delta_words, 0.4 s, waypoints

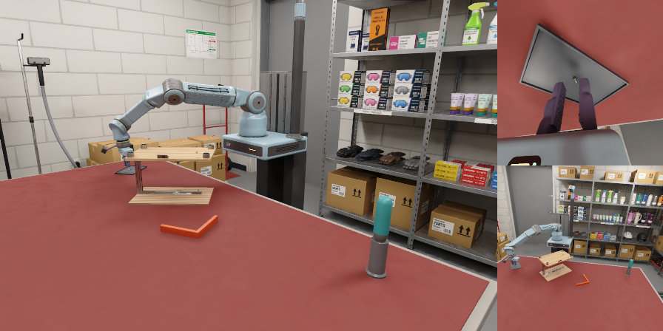R -611 413 1571, 6 100 4, -61 0 79, 20. Base. Camera 450, 0 26 97, 100 -1 0

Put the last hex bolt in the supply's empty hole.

R left 2 down 3 away 2 tipaway 0 B500500500
